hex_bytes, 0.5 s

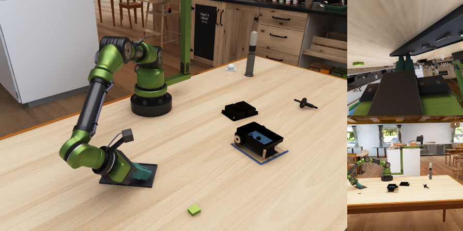R -82 529 636, 63 64 44, -57 0 82, 6. Camera 553, 0 48 88, 100 0 0

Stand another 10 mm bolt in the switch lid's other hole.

4F476188A820935776F5E
